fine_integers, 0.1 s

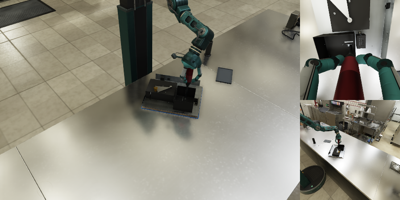R 572 -212 157, -1 -3 -100, 2 100 -3, 28, tips 0 -22 152, 20 11 152, -20 11 152. Base. Camera 1154 -1002 932, -54 48 -69, 67 74 0
57187,-21220,15712,-264,-31309,443,2840,0,-2205,15157,1969,1137,15168,-1967,1136,15162,0,0,0

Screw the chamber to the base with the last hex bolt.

57075,-21120,15583,-126,-31308,442,1340,0,184,13946,-1189,-681,12954,1236,-566,12963,-3,0,1
